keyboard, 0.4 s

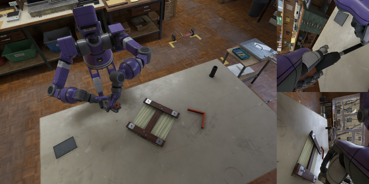R -235 940 583, 53 66 -53, 75 -7 66, 0, tips 18 40 106, 20 51 107, 7 44 64, -10 43 57. L -155 844 493, 44 81 -39, 77 -12 63, 0, tips 65 -95 79, 21 -30 73, 5 -26 65, -11 -25 60. Base. Camera 1119, -4 79 61, 100 5 0

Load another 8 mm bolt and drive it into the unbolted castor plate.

R> d2 w1 i3 q6 l3 L> a4 s4 k2 e6 j3
